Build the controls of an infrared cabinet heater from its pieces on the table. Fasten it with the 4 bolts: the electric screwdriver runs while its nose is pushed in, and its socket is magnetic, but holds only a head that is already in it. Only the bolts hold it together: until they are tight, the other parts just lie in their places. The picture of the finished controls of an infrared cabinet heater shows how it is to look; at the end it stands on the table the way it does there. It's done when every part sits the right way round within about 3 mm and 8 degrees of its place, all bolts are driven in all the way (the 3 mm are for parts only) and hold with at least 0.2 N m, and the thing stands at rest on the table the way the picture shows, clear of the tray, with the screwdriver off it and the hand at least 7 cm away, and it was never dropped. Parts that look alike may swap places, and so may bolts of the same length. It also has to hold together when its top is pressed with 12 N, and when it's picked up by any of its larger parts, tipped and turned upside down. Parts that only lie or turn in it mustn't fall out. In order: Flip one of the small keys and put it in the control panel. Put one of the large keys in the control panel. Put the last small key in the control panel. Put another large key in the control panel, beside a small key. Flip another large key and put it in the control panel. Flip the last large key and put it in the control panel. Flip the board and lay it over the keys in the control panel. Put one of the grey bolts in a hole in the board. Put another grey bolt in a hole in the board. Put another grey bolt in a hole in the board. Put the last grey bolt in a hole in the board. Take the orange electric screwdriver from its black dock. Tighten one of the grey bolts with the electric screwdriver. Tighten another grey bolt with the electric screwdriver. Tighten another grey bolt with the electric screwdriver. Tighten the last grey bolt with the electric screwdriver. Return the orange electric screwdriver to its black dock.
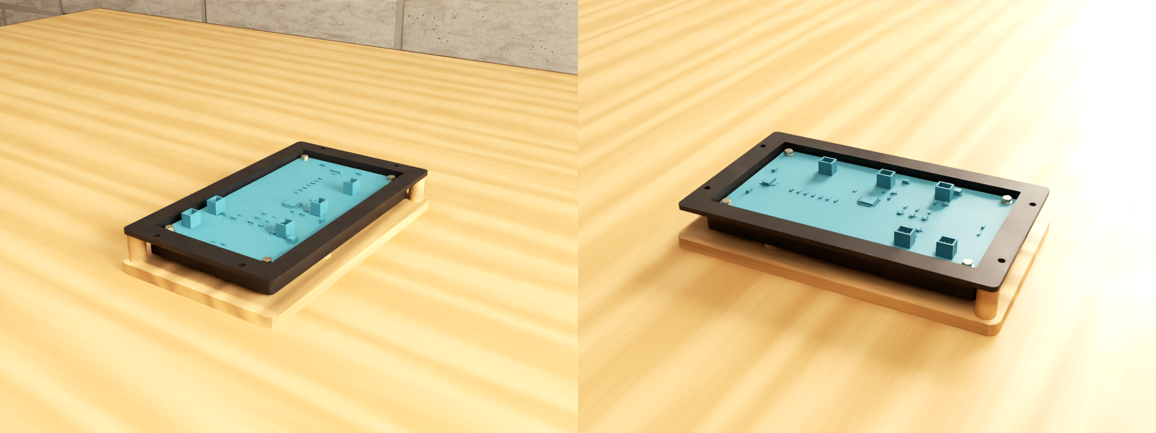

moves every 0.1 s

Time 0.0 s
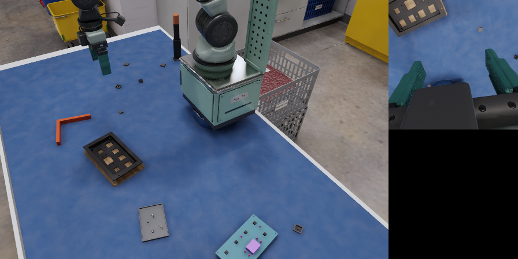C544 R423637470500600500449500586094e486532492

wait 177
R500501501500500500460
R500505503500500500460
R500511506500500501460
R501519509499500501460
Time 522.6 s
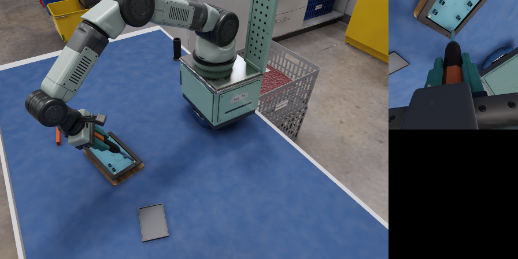C544 R432669412535587534486469594027e458577446

hold
hold
hold
hold
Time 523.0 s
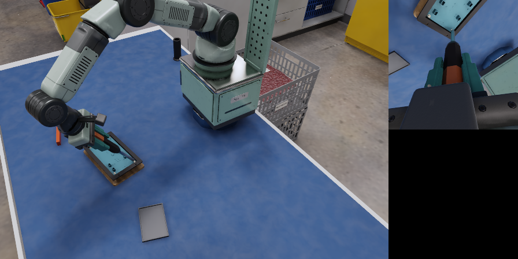C544 R432669412535587534486469594027e458577446

hold
hold
hold
hold
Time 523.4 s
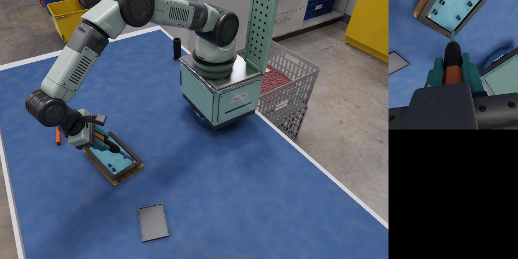C544 R432669412535587534486469594027e458577446

hold
hold
hold
hold
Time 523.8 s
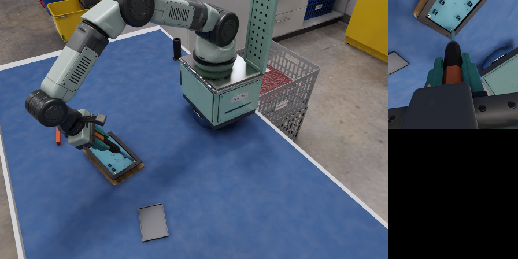C544 R432669412535587534486469594027e458577446

hold
hold
R501495500
R501486500499500500500
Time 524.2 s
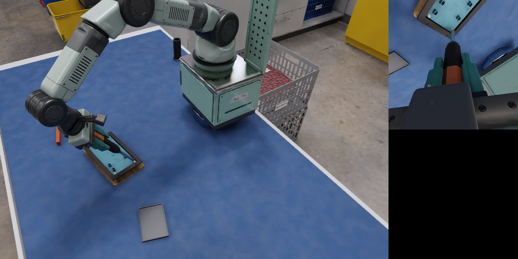C544 R432668412535587534486469594027e459576446

R501476499497500502500
R499469499496501504500
R499463500494501506500
R498458500492501509500
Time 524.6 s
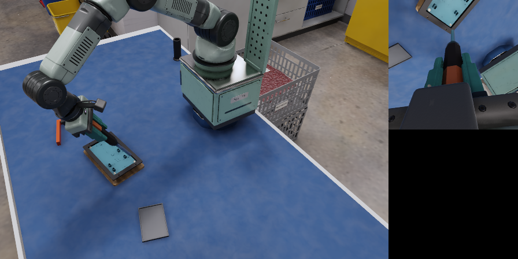C544 R432657412530591529488474596027e463566450

R499460500489501511500
R500467500487500513500
R501483500487500514500
R500501500488499513500
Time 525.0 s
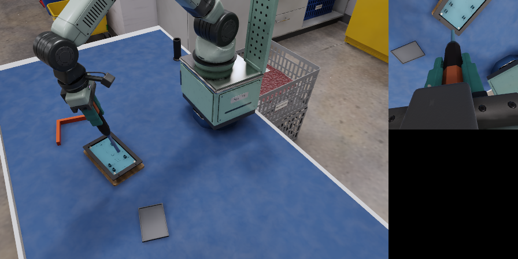C544 R432644412516598514491488599027e473549460

R499515500491499510500
R499522499493499508500
R500522499495500505500
R501519500498500503500
